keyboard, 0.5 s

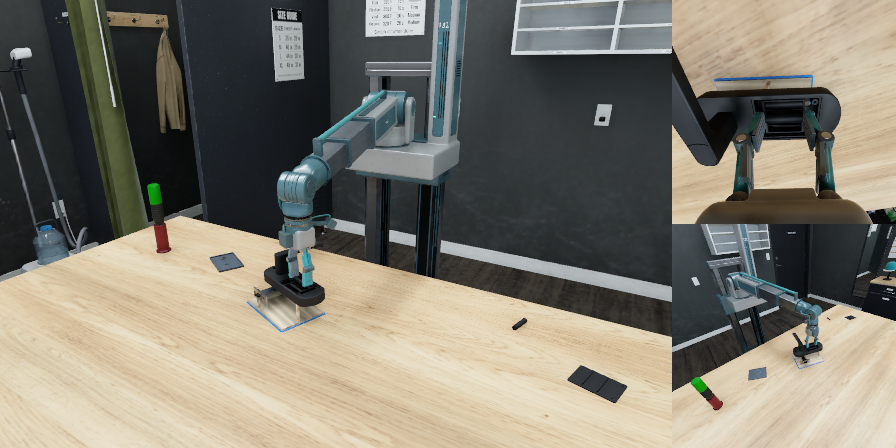R -96 521 1013, -1 100 0, 61 0 -79, 49. Base. Camera 1378, -1 35 93, 100 2 0

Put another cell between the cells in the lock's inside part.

> f5 w1 x8
